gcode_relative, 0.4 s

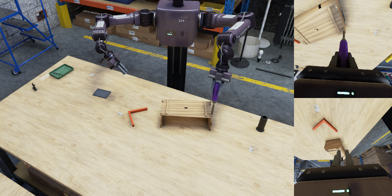R 484 -291 263, 5 65 -76, -100 8 0, 14. L 655 267 295, 35 -13 -93, 34 94 0, 28. Base. Camera 1763 127 1189, -74 -16 -65, -18 98 -4

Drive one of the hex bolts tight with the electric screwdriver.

T2 G91 G1 X-0.1 Y-0.6 Z-2.9 A-0.1 B-0.3 C0.1 S0.1
